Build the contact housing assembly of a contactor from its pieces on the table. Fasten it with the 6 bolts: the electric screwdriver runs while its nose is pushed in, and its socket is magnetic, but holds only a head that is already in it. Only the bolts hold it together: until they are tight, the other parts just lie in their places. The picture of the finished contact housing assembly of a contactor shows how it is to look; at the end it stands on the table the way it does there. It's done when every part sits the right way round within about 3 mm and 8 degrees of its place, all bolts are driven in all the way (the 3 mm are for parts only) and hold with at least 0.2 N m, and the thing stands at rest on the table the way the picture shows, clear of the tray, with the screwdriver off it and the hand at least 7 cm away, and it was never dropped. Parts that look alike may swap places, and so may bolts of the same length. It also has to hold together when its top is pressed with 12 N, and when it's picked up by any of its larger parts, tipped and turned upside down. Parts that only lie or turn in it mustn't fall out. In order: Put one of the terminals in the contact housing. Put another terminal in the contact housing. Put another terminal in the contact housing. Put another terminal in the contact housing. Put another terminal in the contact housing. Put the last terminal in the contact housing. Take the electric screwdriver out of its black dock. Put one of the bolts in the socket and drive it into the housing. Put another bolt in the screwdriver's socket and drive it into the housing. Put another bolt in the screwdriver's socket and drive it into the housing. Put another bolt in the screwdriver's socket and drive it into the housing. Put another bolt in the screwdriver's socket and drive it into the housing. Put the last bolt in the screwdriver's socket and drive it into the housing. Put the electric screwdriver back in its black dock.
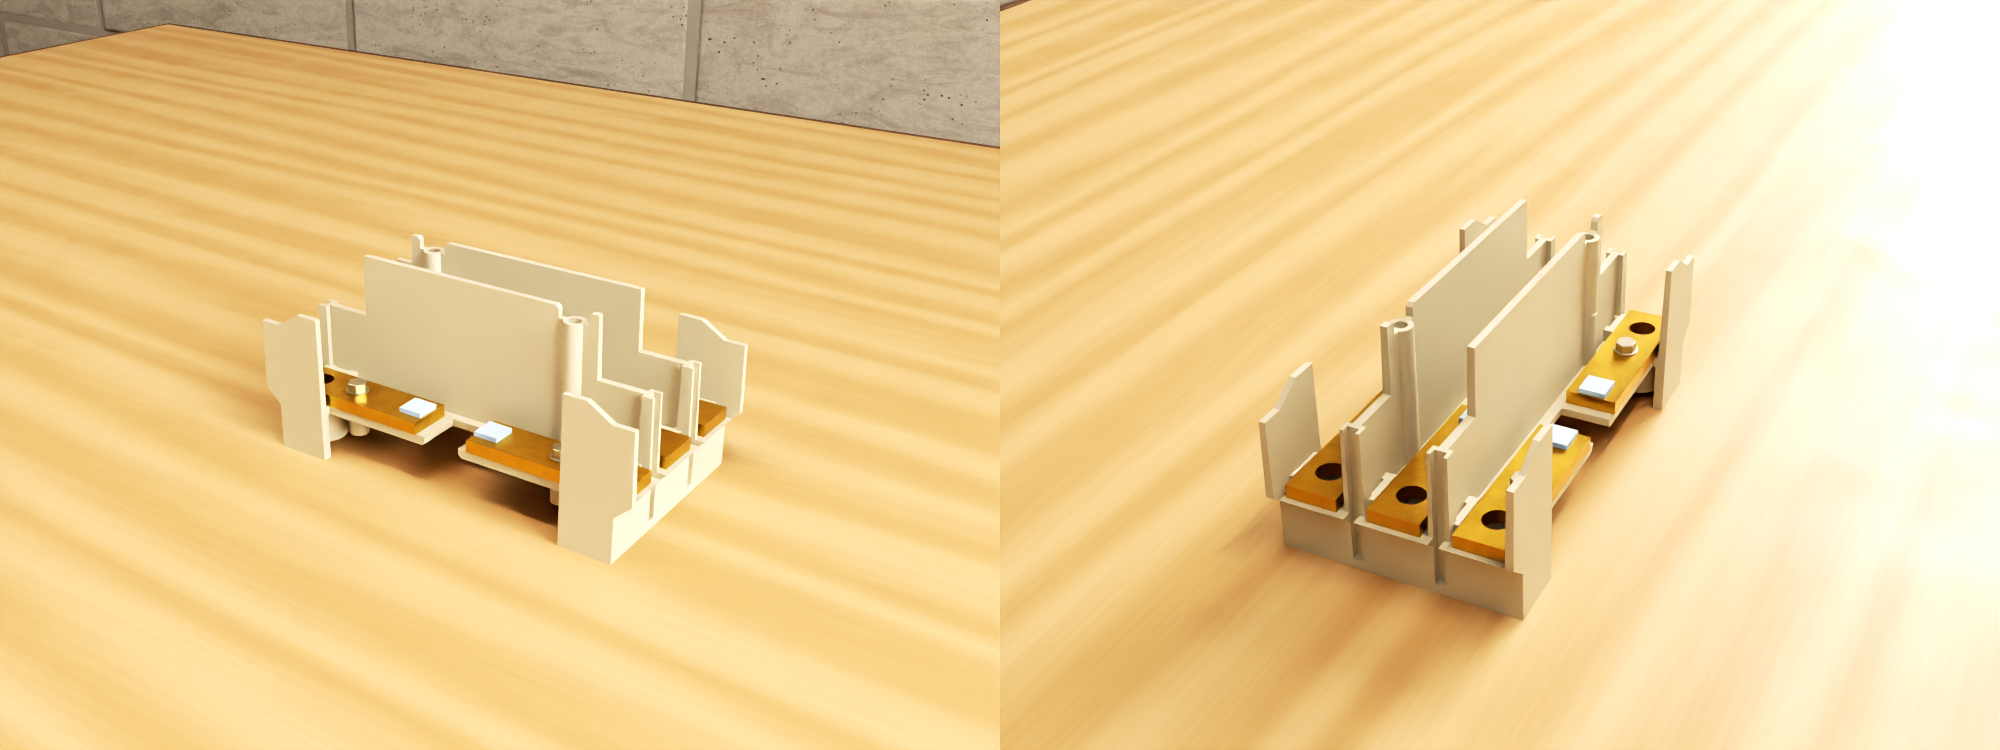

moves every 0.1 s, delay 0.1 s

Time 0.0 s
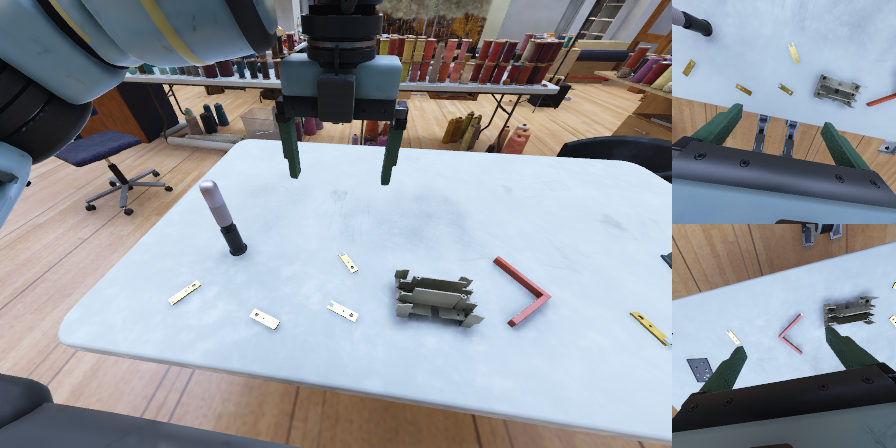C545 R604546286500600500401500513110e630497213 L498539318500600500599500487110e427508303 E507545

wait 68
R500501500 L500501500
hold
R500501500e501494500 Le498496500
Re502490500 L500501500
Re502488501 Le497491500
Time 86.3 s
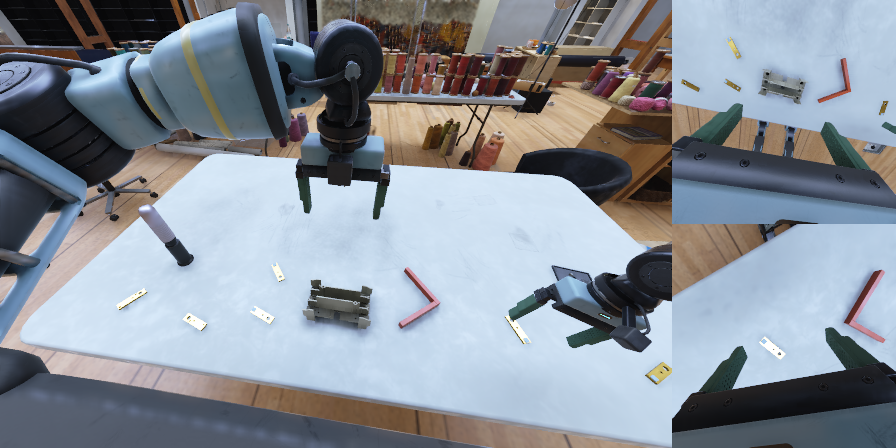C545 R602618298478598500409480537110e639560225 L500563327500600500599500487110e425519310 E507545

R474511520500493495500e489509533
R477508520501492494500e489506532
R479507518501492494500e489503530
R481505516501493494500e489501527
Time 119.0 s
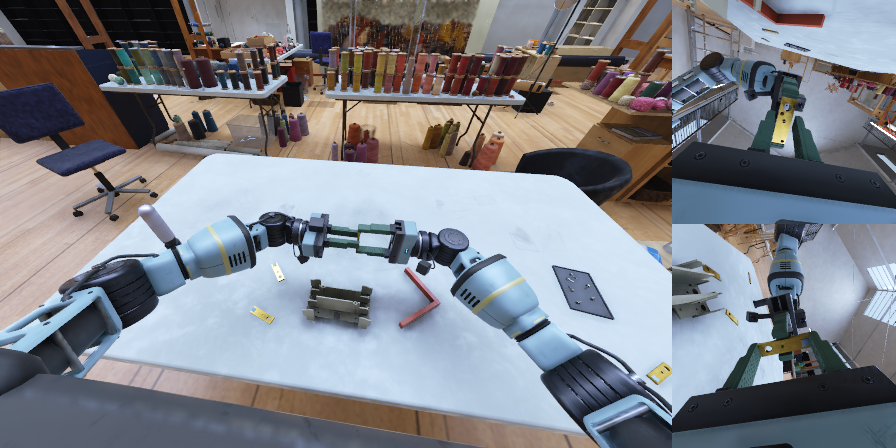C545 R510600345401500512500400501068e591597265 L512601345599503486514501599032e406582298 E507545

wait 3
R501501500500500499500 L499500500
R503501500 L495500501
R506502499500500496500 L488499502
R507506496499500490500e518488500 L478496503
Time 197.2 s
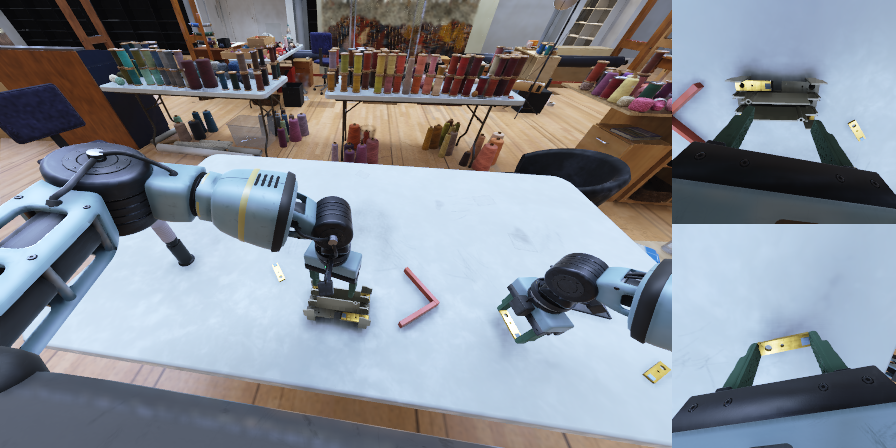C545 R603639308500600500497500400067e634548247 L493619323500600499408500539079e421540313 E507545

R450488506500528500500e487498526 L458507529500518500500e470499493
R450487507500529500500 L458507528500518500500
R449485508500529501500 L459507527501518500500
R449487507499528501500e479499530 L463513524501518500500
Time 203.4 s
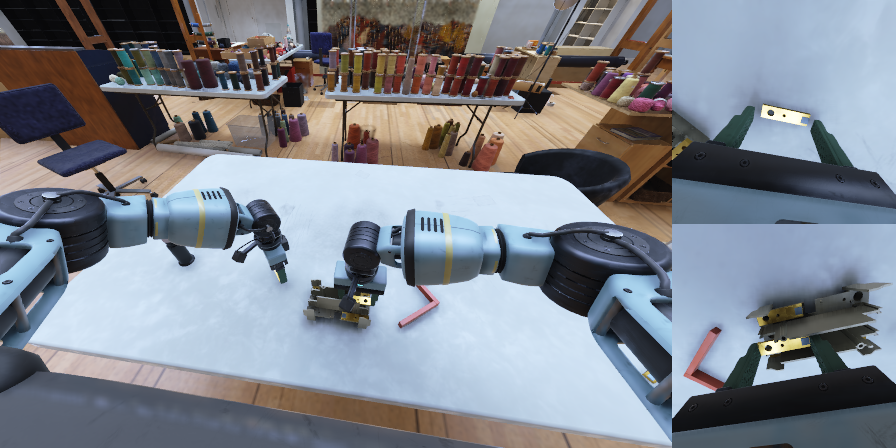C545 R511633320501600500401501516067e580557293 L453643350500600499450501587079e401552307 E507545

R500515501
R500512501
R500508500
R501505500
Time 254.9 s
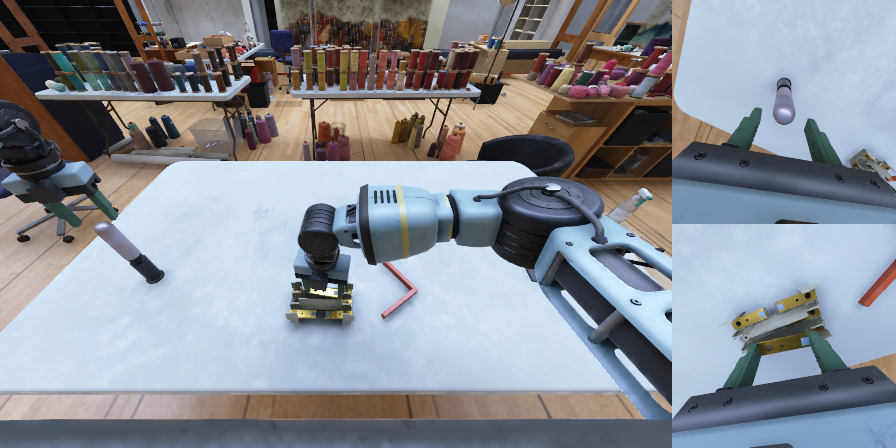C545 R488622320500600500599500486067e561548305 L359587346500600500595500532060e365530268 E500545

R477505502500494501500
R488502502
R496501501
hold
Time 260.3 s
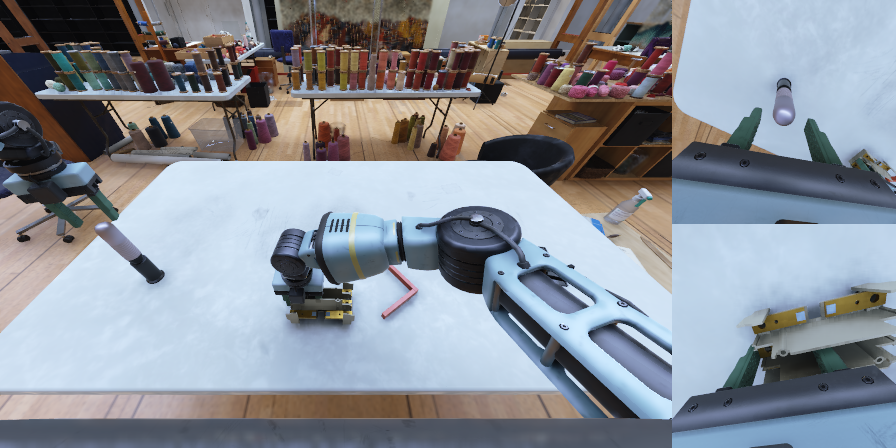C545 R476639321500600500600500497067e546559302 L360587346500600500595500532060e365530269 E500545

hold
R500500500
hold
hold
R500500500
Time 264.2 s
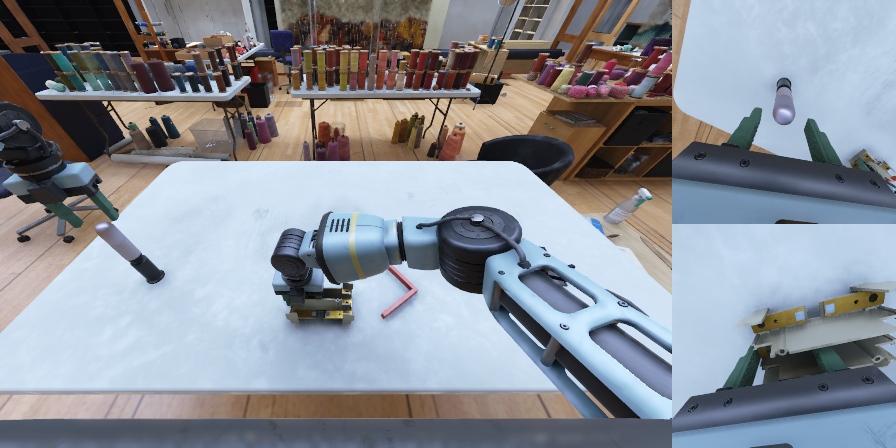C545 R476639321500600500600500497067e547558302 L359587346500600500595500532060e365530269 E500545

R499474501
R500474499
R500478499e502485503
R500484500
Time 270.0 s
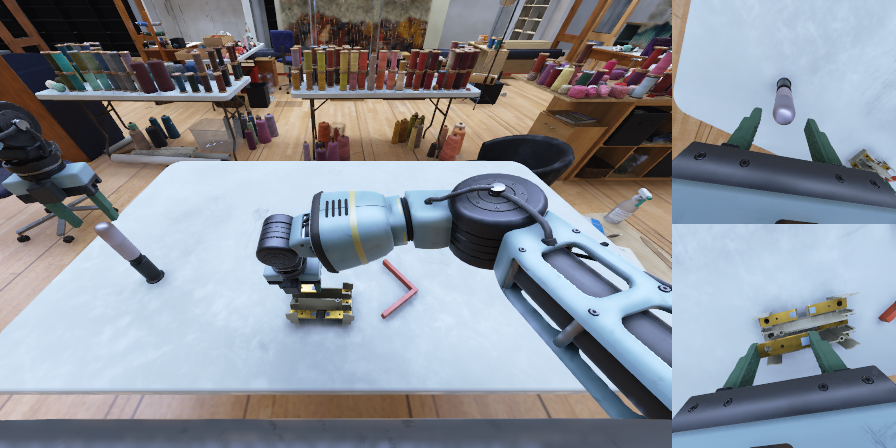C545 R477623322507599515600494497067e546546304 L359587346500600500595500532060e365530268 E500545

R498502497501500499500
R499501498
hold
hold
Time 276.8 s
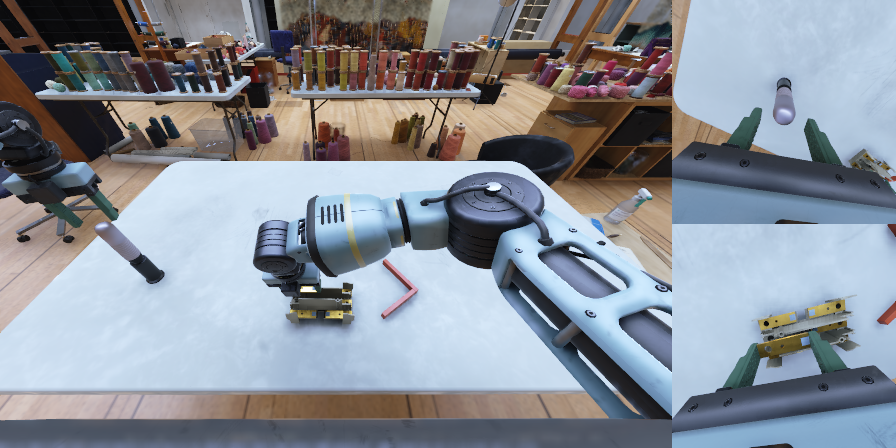C545 R478623323508598518600492497067e546546304 L359587346500600500595500532060e365530268 E500545

R526496529493500503500e524499502
R527508528493500503500
R524523527494500503500
R522533528495500503500
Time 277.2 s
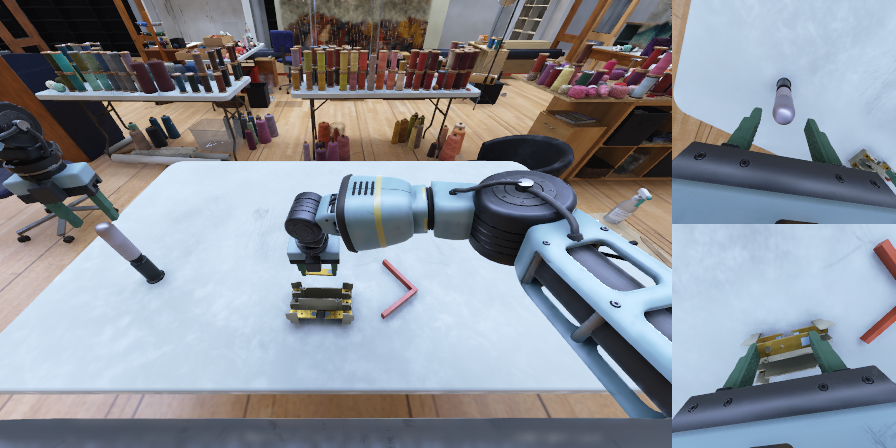C545 R488622334504600508600496497067e556547305 L359587346500600500595500532060e365530269 E500545

R521535526496500502500
R518532522497500502500
R514528516498500501500
R510523511
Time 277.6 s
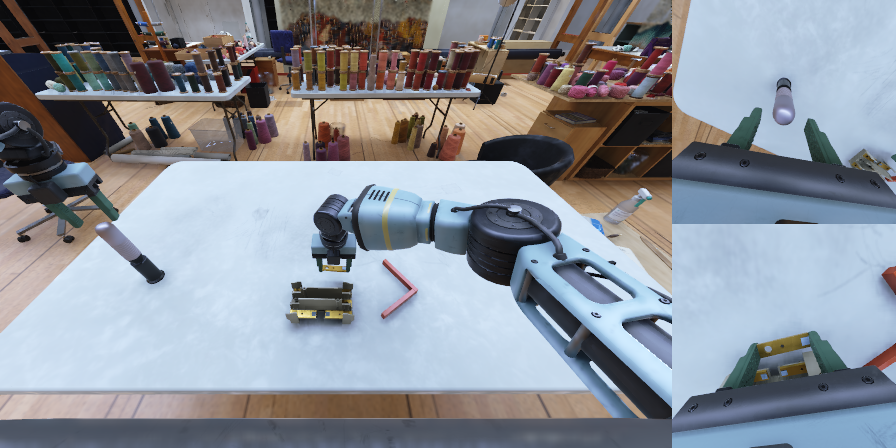C545 R497637345500600501600500498067e558558304 L359587346500600500595500532060e365530269 E500545

R506516506500500500500
R503511503
R501506501e498500500
R500503500
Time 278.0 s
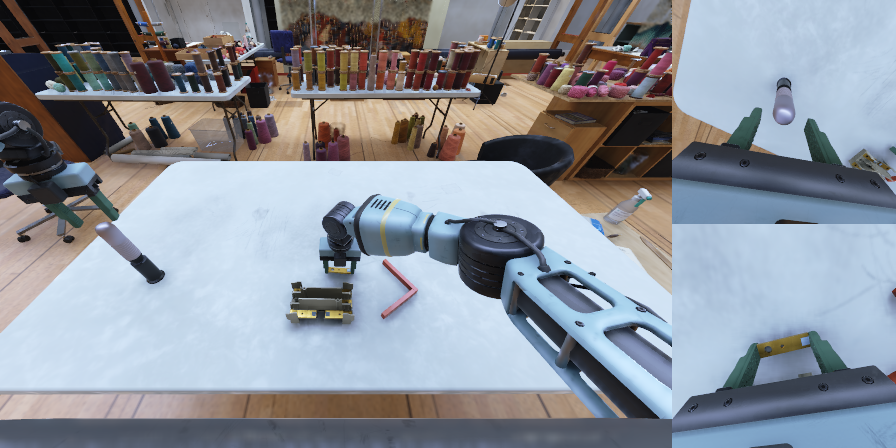C545 R500645349500600500600500498067e556563302 L359587346500600500595500532060e365530269 E500545

hold
hold
hold
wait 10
R500500500500500500514
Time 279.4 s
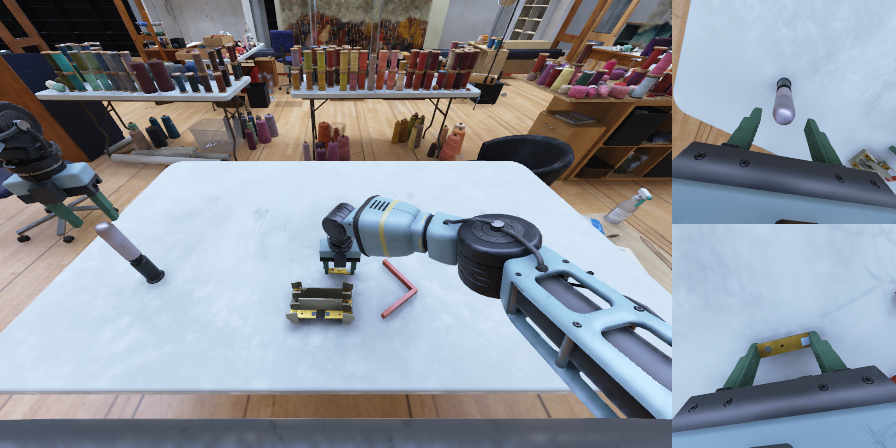C545 R500645349500600500600500498067e555562302 L359587346500600500595500532060e365530269 E500545

R500500500500500500513
hold
hold
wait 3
R500497500
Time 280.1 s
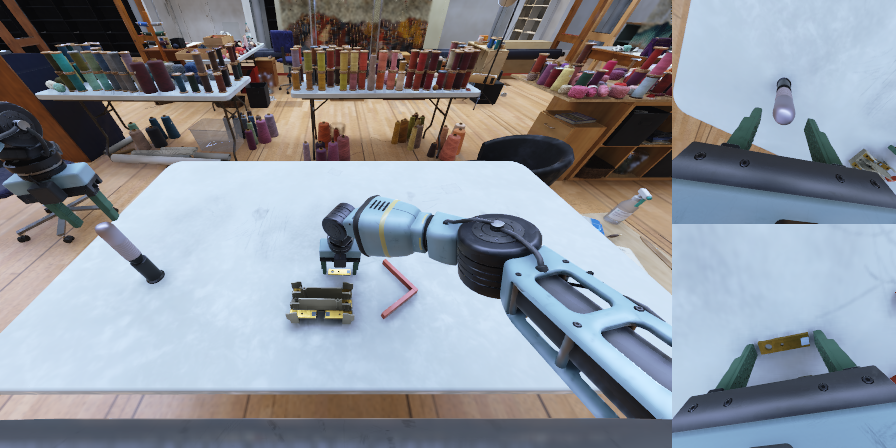C545 R500645349500600500600500498080e555562302 L359587346500600500595500532060e365530269 E500545

R500494499
R500492500
R500493501
R500496501
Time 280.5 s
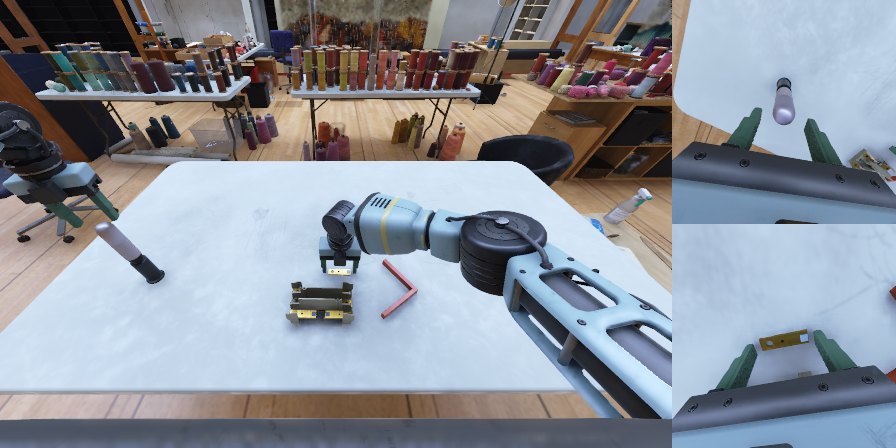C545 R500643349500600500600500498080e556561303 L359587346500600500595500532060e365530269 E500545

hold
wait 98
R500502500
R500504499
R501507499500501500500
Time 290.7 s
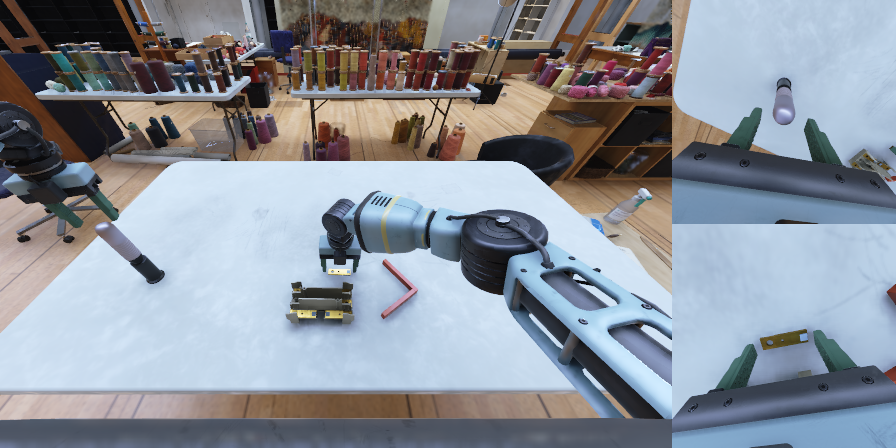C545 R500642349500600500600500498080e556561303 L359587346500600500595500532060e365530269 E500545

R501508500
R500507500
R500504500
R500502500
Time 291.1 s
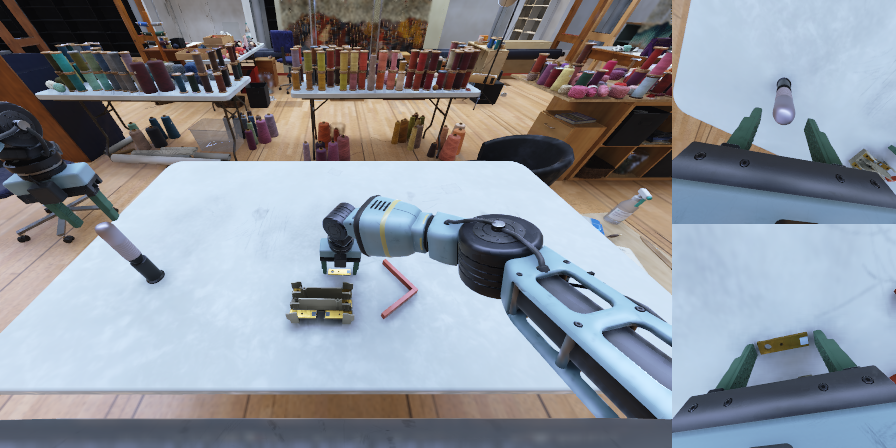C545 R500645349500600500600500497080e556563302 L359587346500600500595500532060e365530269 E500545

R500501500500501500500
R500500500500501500477
hold
hold
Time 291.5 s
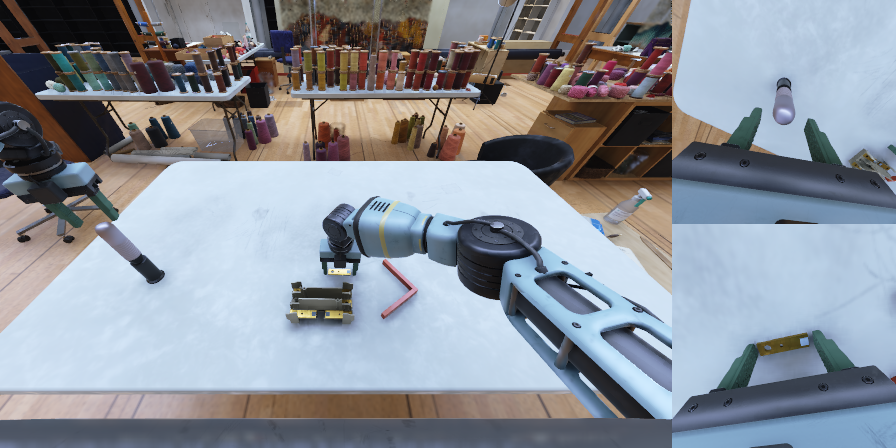C545 R500646349500600500600500496070e555563302 L359587346500600500595500532060e365530269 E500545

hold
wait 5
R499497500
R499492499
R496484495
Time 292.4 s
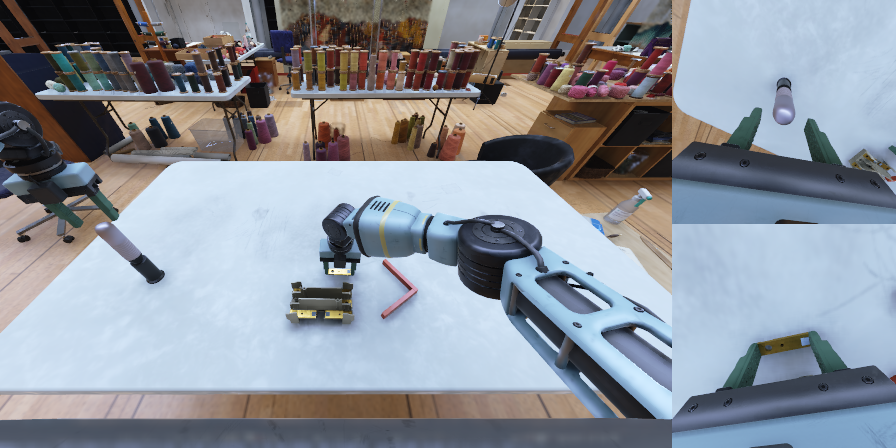C545 R500645348500600500600500496067e556563302 L359587346500600500595500532060e365530269 E500545

R492476490
R486470484e504480505
R481467479499499500500
R477470474
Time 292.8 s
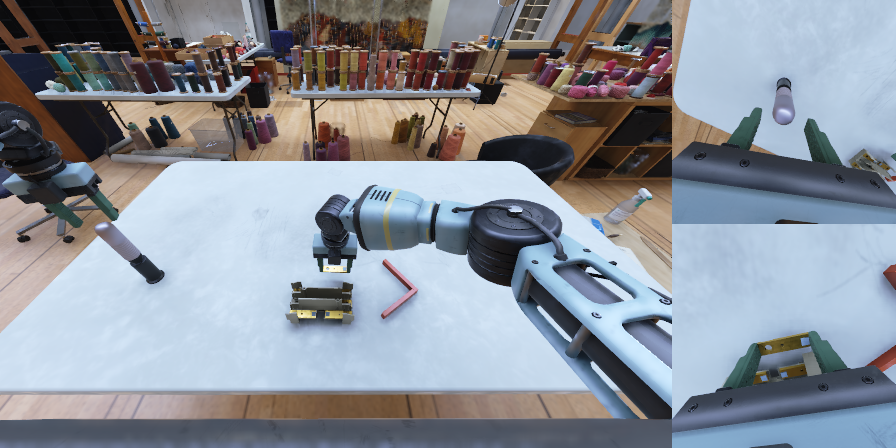C545 R496634343500600500600500496067e558557304 L359587346500600500595500532060e365530268 E500545

R474473471500499500500
R473480468
R473486468e485490500
R475493472499499500500
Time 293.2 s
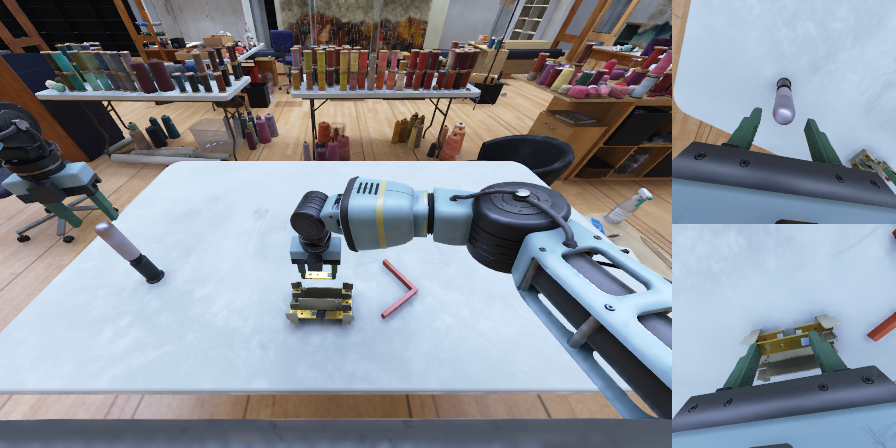C545 R485624330500600500600500497067e556550305 L359587346500600500595500532060e365530268 E500545

R479498477
R486502484
R492502492
R497502496
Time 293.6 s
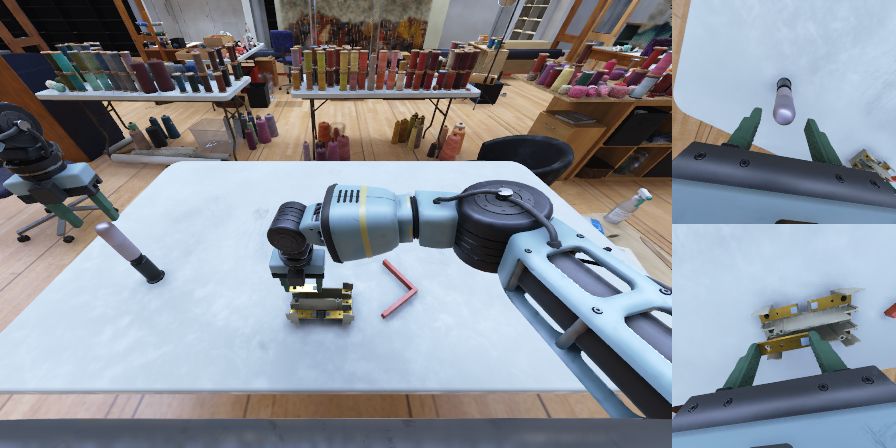C545 R477623322500600500600500498067e550549304 L359587346500600500595500532060e365530269 E500545

R499501499
hold
hold
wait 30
R500502499
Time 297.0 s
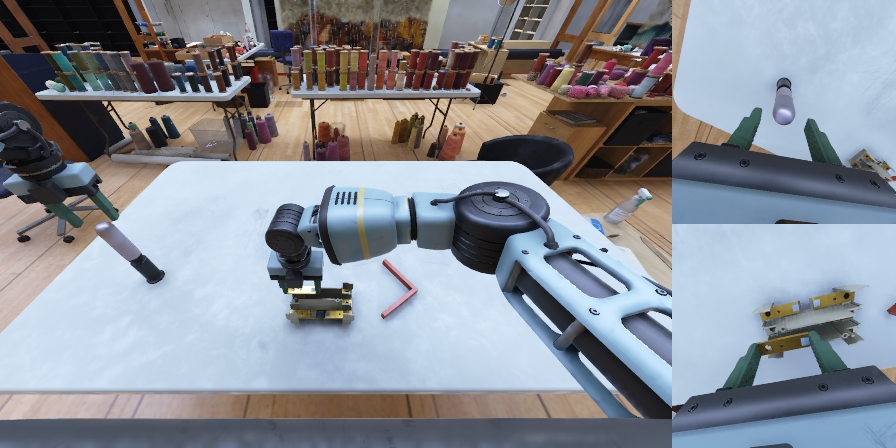C545 R476623321500600500600500498067e549550304 L359587346500600500595500532060e365530269 E500545

R500505498
R500509498
R500511499
R500511500
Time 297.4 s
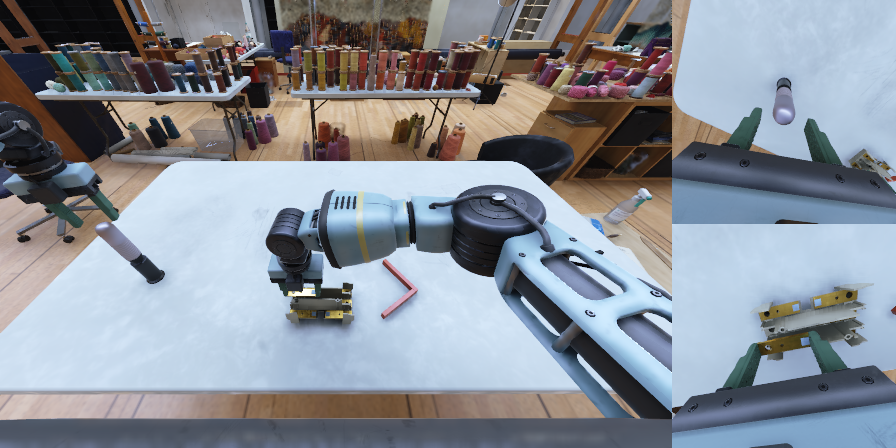C545 R476626321500600500600500498067e549551304 L359587346500600500595500532060e365530269 E500545

R500510501
R500510502
R500511502
R500514501
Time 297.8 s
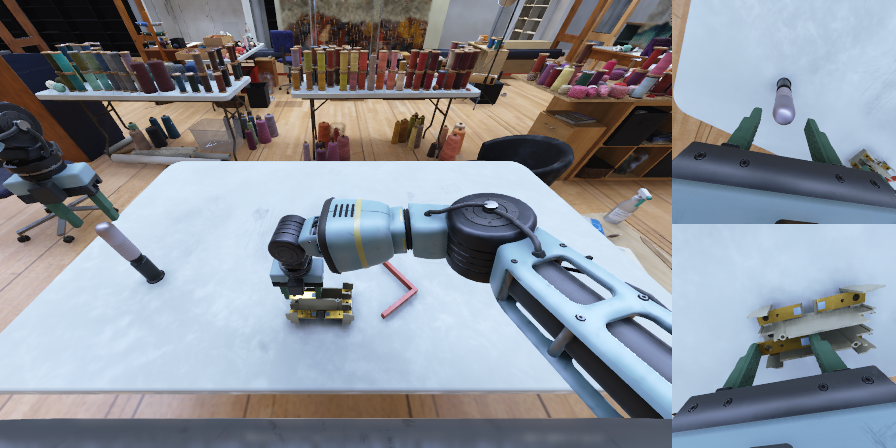C545 R476631321500600499600500498067e548554304 L359587346500600500595500532060e365530269 E500545

R500516500e496506499
R500515500
R500511500
R500507500
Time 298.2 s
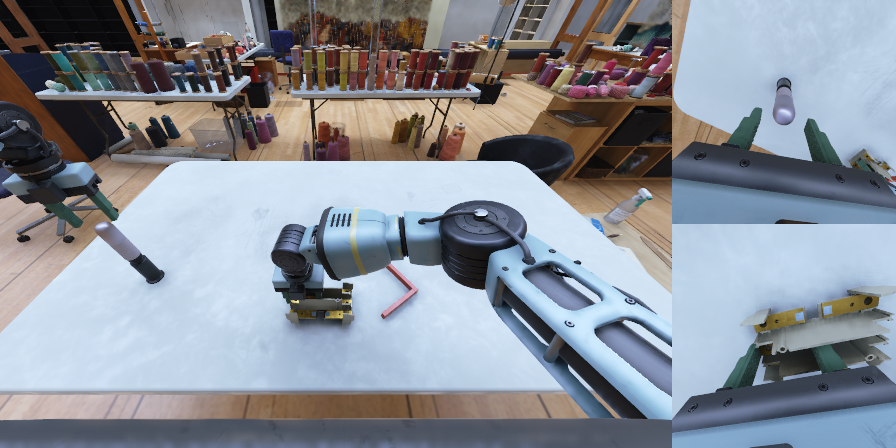C545 R476636321500600499600500498067e547557303 L359587346500600500595500532060e365530268 E500545

R500505499
R500502500
R500500501
R500500500
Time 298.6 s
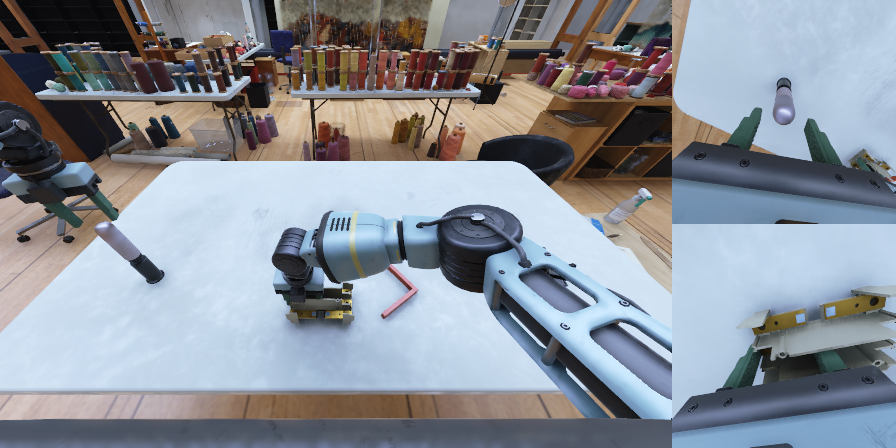C545 R476639321500600500600500498067e546558302 L359587346500600500595500532060e365530268 E500545

R500500499
hold
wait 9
R500500499
hold
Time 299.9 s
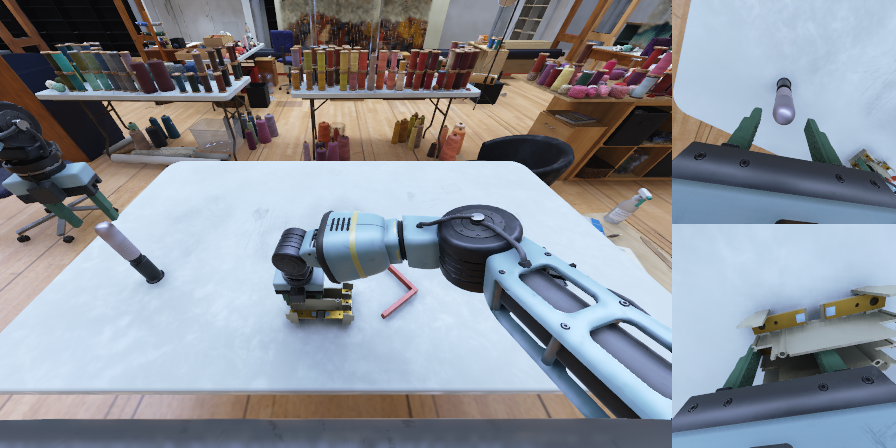C545 R476639321500600500600500498067e546558302 L359587346500600500595500532060e365530268 E500545

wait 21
R500500501
hold
hold
hold
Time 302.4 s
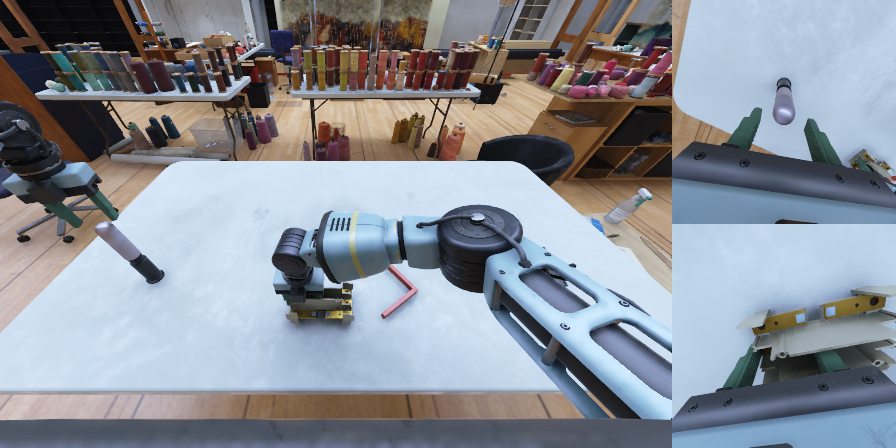C545 R476639321500600500600500498067e546558302 L359587346500600500595500532060e365530268 E500545

hold
hold
R500500499
hold
R500500500
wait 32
R500499501
hold
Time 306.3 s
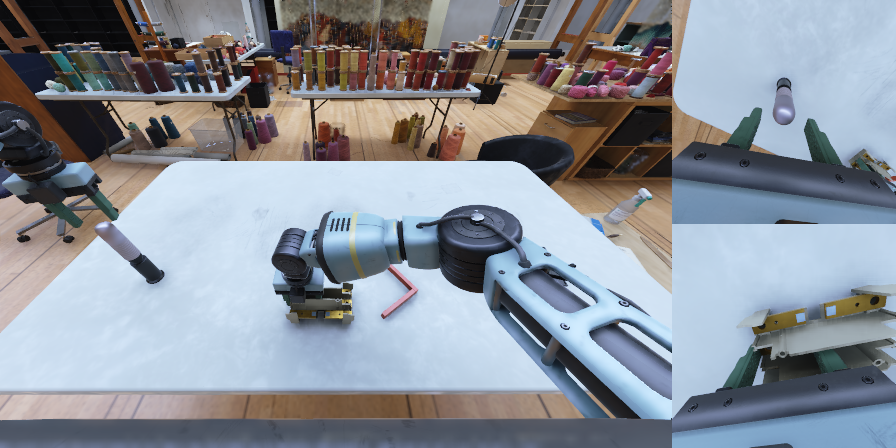C545 R476639321500600500600500498067e546558302 L359587346500600500595500532060e365530268 E500545

hold
R499501499
hold
R500501500
R500500501
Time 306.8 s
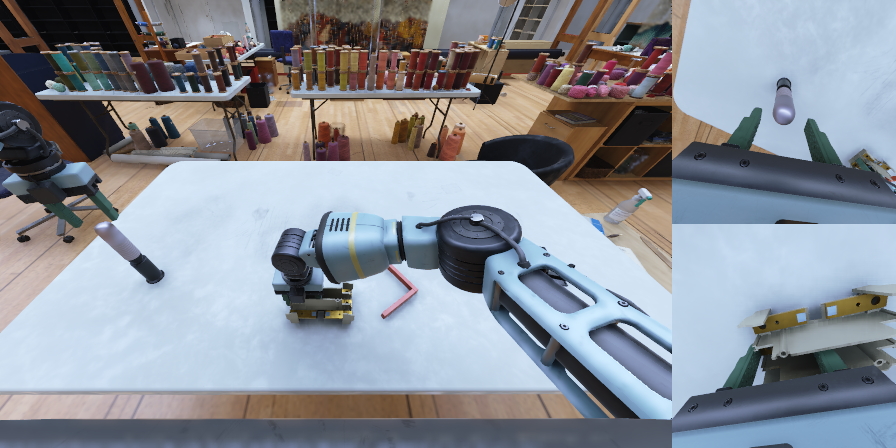C545 R476639321500600500600500498067e546558302 L359587346500600500595500532060e365530268 E500545

hold
hold
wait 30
R500501499
R500503499
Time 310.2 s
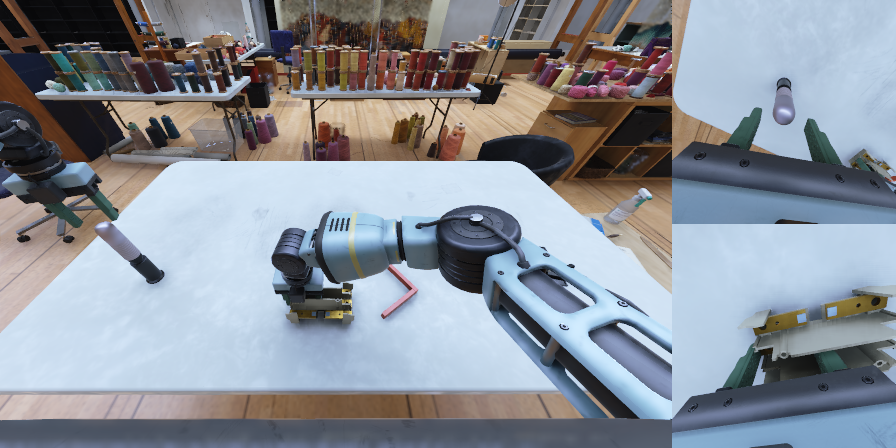C545 R476639321500600500600500498067e546558302 L359587346500600500595500532060e365530268 E500545

R500503499
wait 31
R500499500
hold
R500501500
hold
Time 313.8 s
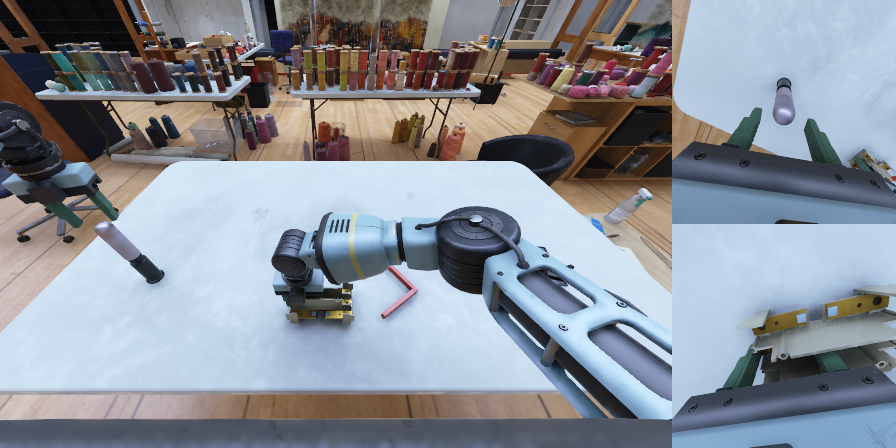C545 R476640321500600500600500498067e546559302 L359587346500600500595500532060e365530268 E500545

R501501500
hold
hold
hold
R500500500
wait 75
L500502500
L500506499500500500497
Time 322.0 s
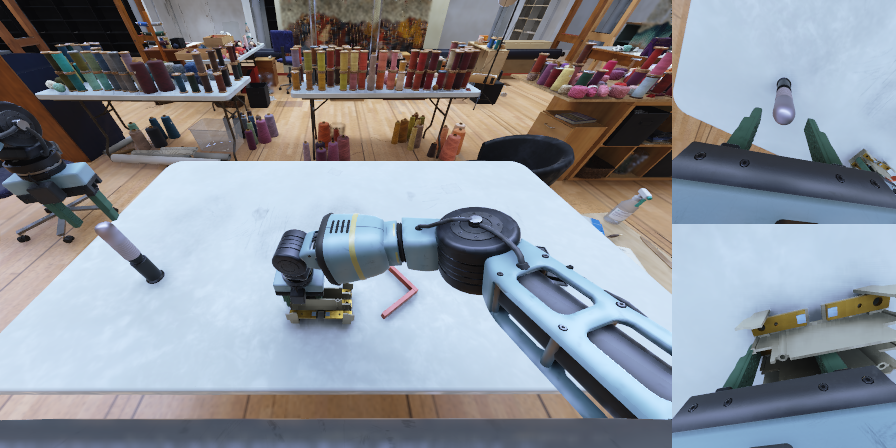C545 R476640321500600500600500498067e546559302 L359587346500600500595500532060e365530268 E500545

L500514499500500500507
L500521499500500500505
L501527499
L502530500500500500497
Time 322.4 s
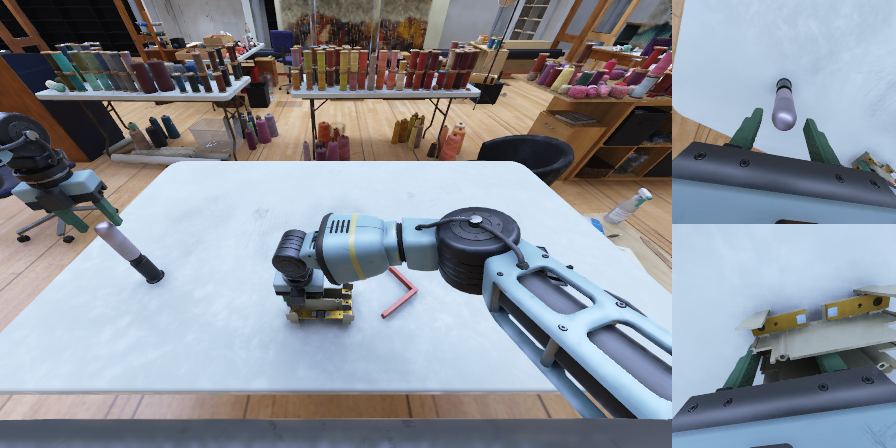C545 R476640321500600500600500498067e546559302 L359591345500600500595500532057e365532268 E500545

L501530501
L500528502
L499522501
L500515499
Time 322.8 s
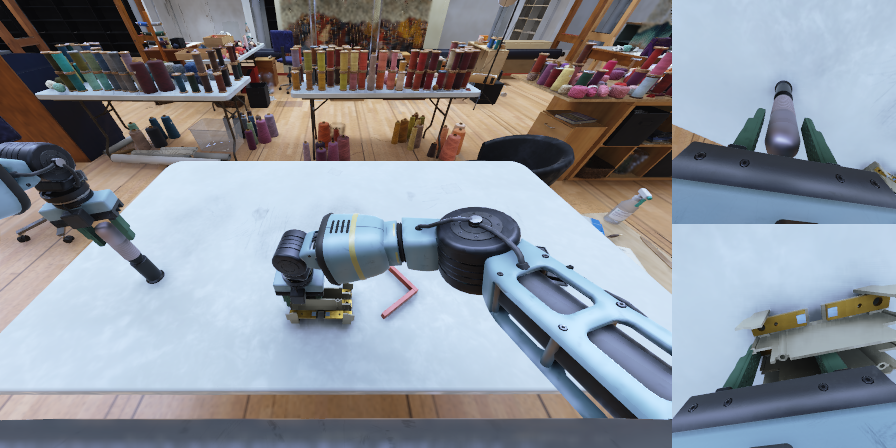C545 R476640321500600500600500498067e546559302 L360604346500600500595500532051e365537270 E500545

L500507499
L500502500500500500503
L500500500
L500500500500500500460
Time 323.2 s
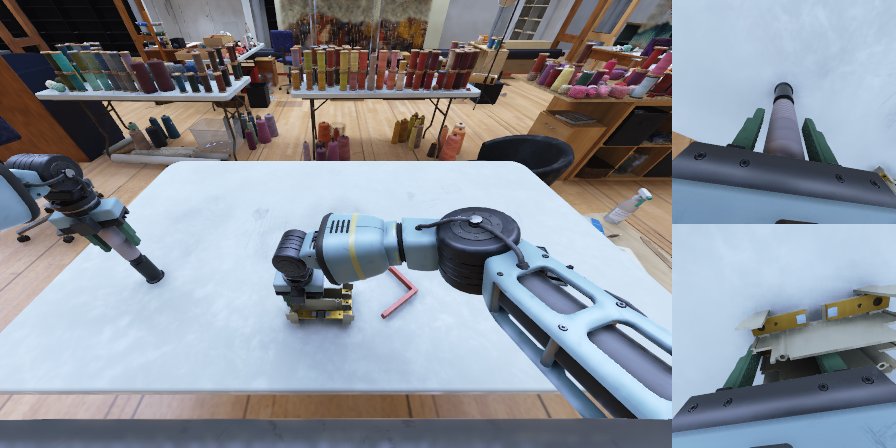C545 R476640321500600500600500498067e546559302 L360609346500600500595500532054e365538270 E500545

L500500500500500500460
L500500500500500500460
L500500500500500500464
hold
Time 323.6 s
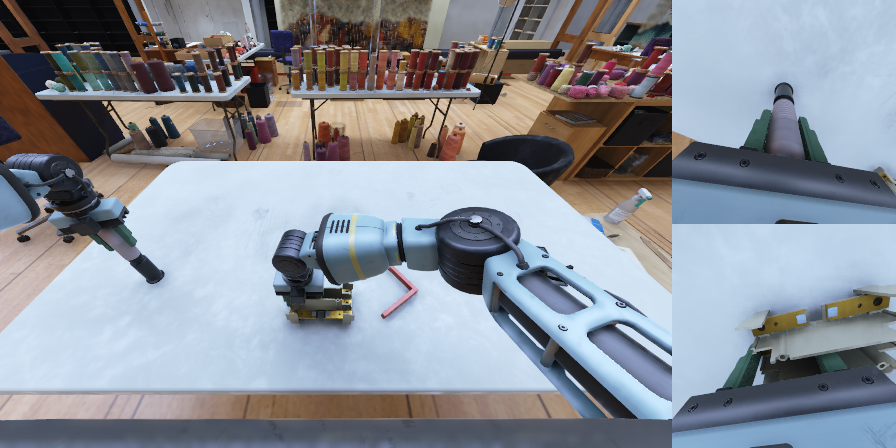C545 R476640321500600500600500498067e546559302 L360609346500600500595500532036e365538270 E500545

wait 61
R500500500500500500514
R500500500500500500509 L501496500
L501490500
L501480500
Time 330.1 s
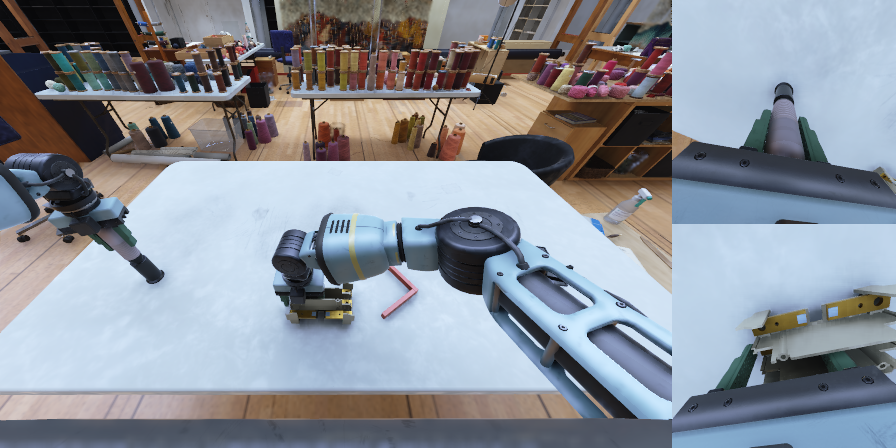C545 R476640321500600499600500498076e546559302 L360609345500600500595500532036e366538270 E500545

L500471500
R500496499 L500465500
R499491500 L500464499
R499483501 L500463499
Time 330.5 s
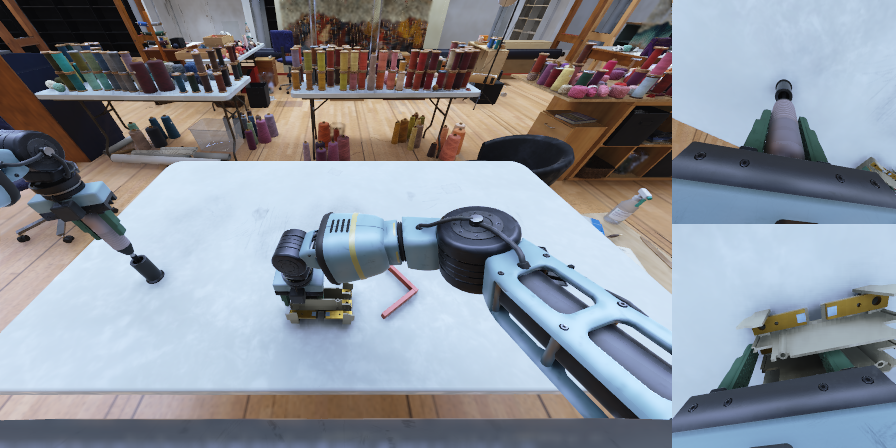C545 R476639321500600500600500498076e546559302 L360596345500600500595500532036e365535269 E500545

R500475501 L500462500e502484500
R500468500 L500462500
R500465499 L501463500
R500465499e504478504 L500471499
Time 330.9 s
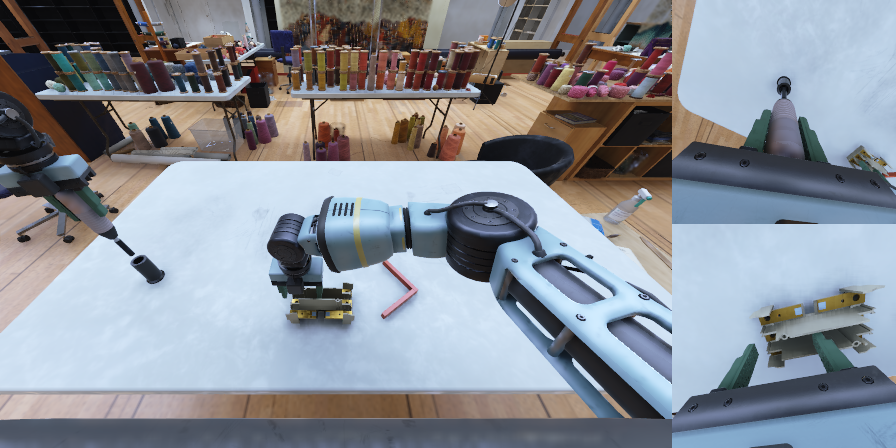C545 R476628321500600500600500498076e548553304 L360581345500600500595500532036e365529268 E500545

R500466499 L500479500
R501474499 L500488500
R501483500
R501492500
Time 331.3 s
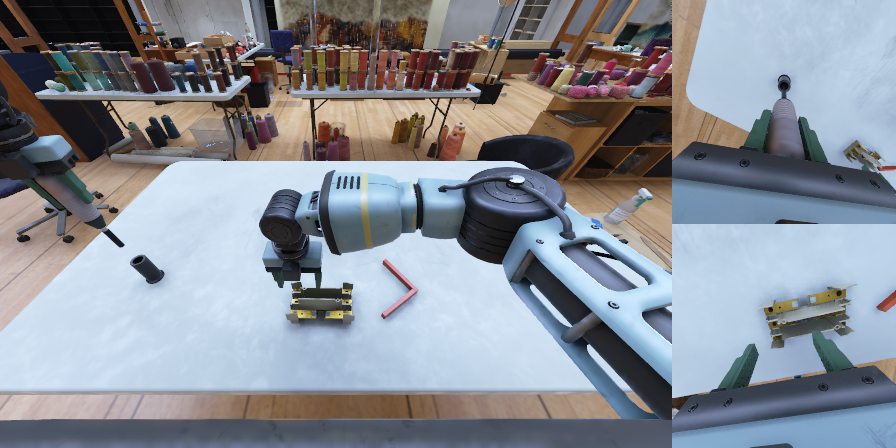C545 R476615321500600500600500498076e550545305 L360573345500600500595500532036e366525268 E500545

hold
hold
hold
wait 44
B501496500
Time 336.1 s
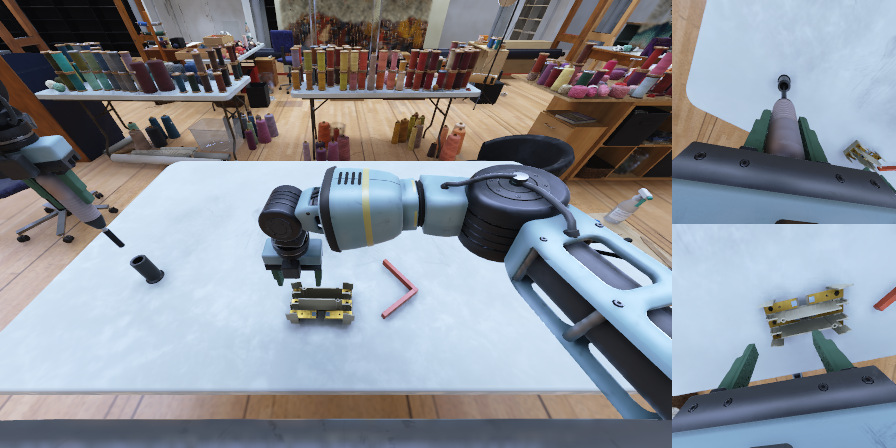C545 R476613321500600500600500498076e550544305 L360573345500600500595500532036e366525268 E500545

B503491500
B505485500
B506480500
B507476500
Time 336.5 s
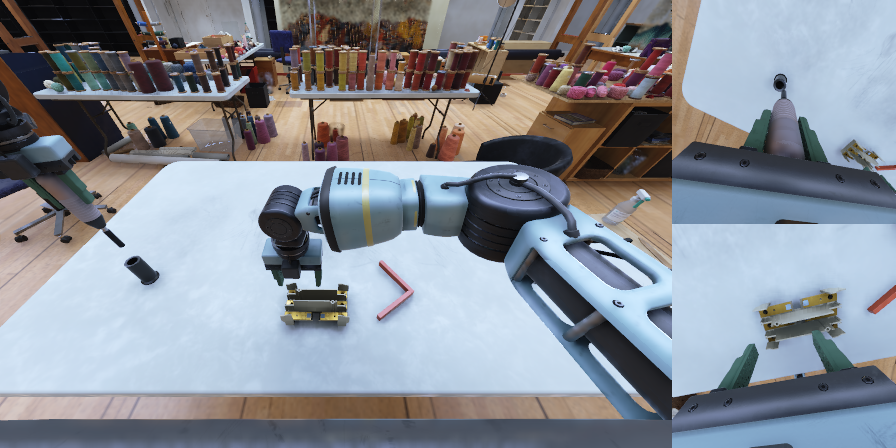C545 R476613321500600500600500498076e549544304 L360573345500600500595500532036e365526268 E500545

B509472501
B510469501
B511466500
B511464500
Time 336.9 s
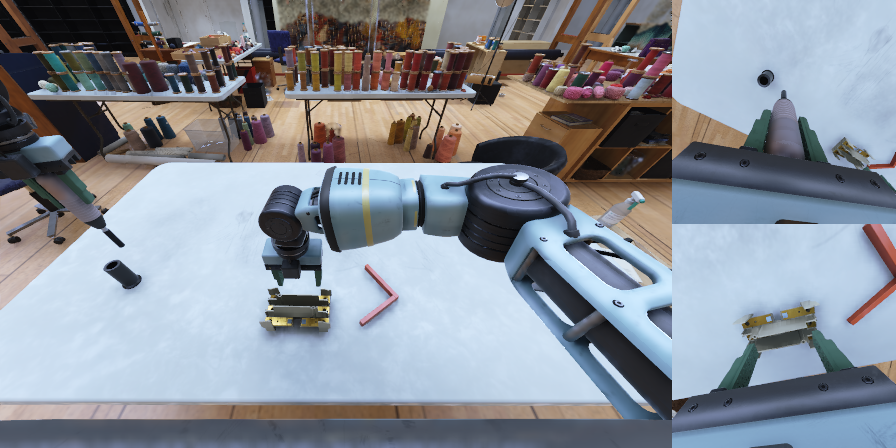C545 R476613321500600500600500498076e549544304 L360573345500600500595500532036e364526268 E500545

B511464500
B511464501
B511465501
B510467500
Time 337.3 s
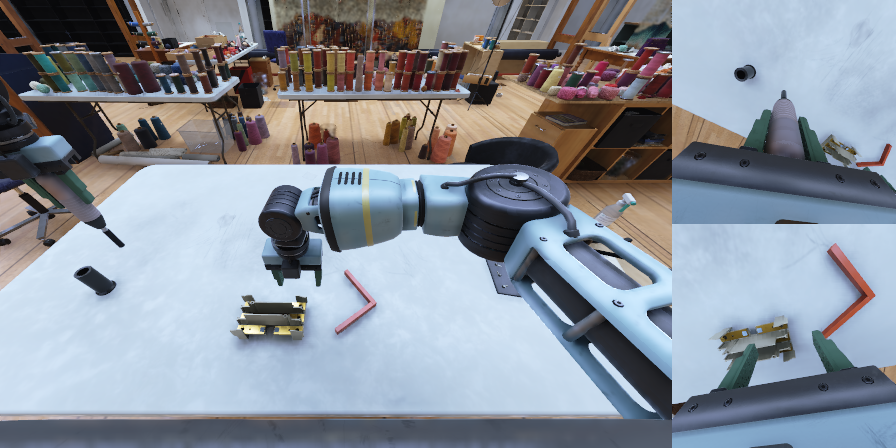C545 R476613321500600500600500498076e550544305 L360573345500600500595500532036e366526268 E500545

B509470500
B508473500
L499499499 B507477500
B506482500
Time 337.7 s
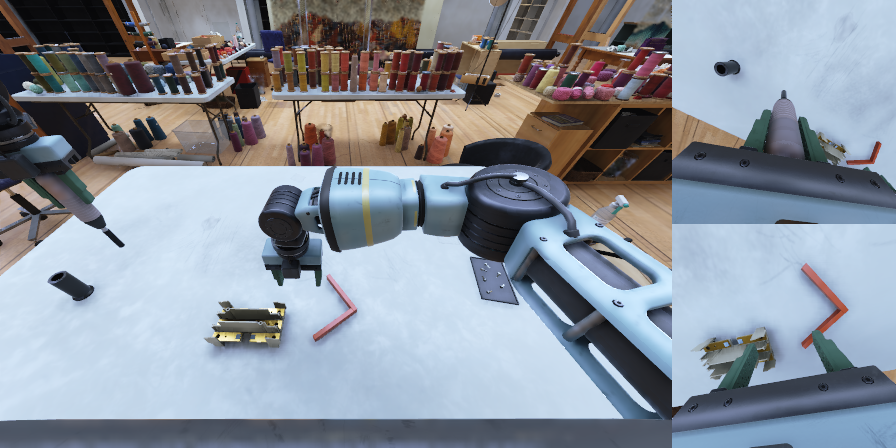C545 R476613321500600500600500498076e549544304 L360573345500600500595500532036e364525268 E500545

B504487500
B502493500
hold
hold
